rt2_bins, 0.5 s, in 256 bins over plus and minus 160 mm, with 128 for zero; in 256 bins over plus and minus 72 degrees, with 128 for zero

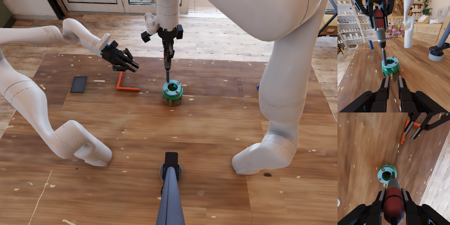R 433 38 294, 1 1 -100, 97 26 1, 32. L 452 206 191, -32 -89 -34, -93 36 -6, 17. Camera -97 3 806, 45 2 -89, 5 -100 0

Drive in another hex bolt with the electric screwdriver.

0 127 127 119 128 128 128 255 128 128 128 128 128 128 205
